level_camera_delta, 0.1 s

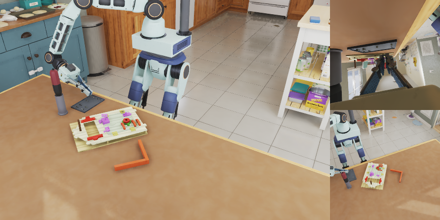R -397 723 1298, 72 44 -53, 54 12 83, 6. Base. Camera 773, 0 54 84, 100 0 0

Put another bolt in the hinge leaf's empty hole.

R508489489493493515501 B500500500
